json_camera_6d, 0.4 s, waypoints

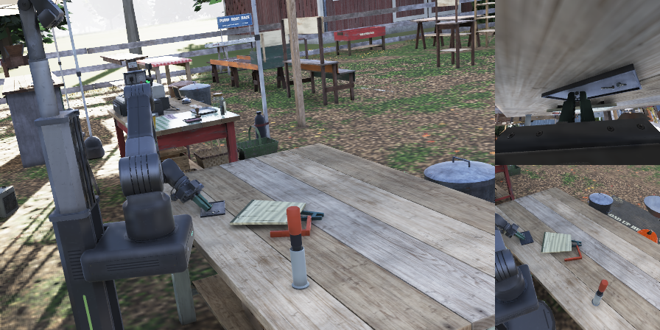R -157 166 2144, 73 65 -22, 50 -29 81, 8. Base. Camera 740, -11 -96 -27
{"arm": {"position": [-0.157, 0.166, 2.144], "rotation": [-0.461, 0.707, 0.536, 0.502, -0.290, 0.815], "gripper": 0.008}, "base": [0.000, 0.000, 0.000]}

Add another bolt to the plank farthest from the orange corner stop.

{"arm": {"position": [-0.157, 0.168, 2.145], "rotation": [-0.470, 0.701, 0.537, 0.503, -0.287, 0.815], "gripper": 0.003}, "base": [0.000, 0.000, 0.000]}
